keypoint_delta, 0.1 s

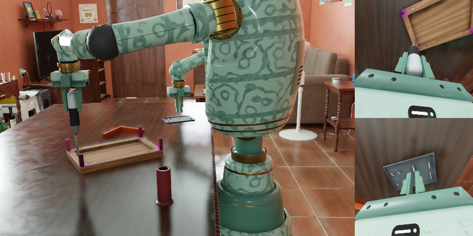R -3 434 1797, 0 100 -1, 96 0 27, 9. L -356 267 1187, 0 100 2, 100 0 -7, 32. Base. Camera 483, -1 26 97, 100 3 0

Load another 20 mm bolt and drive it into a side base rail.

R500500500496500499505500501 L499500501491499500511499499 B500500500
